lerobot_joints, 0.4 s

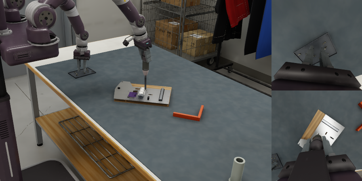R joints 1 47 34 59 -1 24 2, 608 -203 208, 29 -1 -96, -4 -100 0, 39. L joints 3 51 70 35 -1 27 50, 431 209 35, -6 0 -100, -79 61 5, 24. Torso joints 842. Base. Camera -422 -1491 845, 54 71 -45, 81 -59 2
{"right_j1.pos": 1.4, "right_j2.pos": 46.7, "right_j3.pos": 34.0, "right_j4.pos": 58.7, "right_j5.pos": -0.6, "right_j6.pos": 23.7, "right_j7.pos": 1.9, "right_grip.pos": 41, "left_j1.pos": 3.0, "left_j2.pos": 50.9, "left_j3.pos": 70.1, "left_j4.pos": 35.3, "left_j5.pos": -0.9, "left_j6.pos": 26.5, "left_j7.pos": 50.0, "left_grip.pos": 25, "t1.pos": 842.1, "forward.pos": 0.0, "left.pos": 0.0, "turn_left.pos": 0.0}

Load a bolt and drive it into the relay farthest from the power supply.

{"right_j1.pos": 1.4, "right_j2.pos": 46.5, "right_j3.pos": 34.0, "right_j4.pos": 58.8, "right_j5.pos": -0.6, "right_j6.pos": 23.7, "right_j7.pos": 2.0, "right_grip.pos": 31, "left_j1.pos": 2.9, "left_j2.pos": 51.3, "left_j3.pos": 69.2, "left_j4.pos": 35.9, "left_j5.pos": -1.0, "left_j6.pos": 26.5, "left_j7.pos": 29.0, "left_grip.pos": 25, "t1.pos": 842.1, "forward.pos": 0.0, "left.pos": 0.2, "turn_left.pos": 0.0}
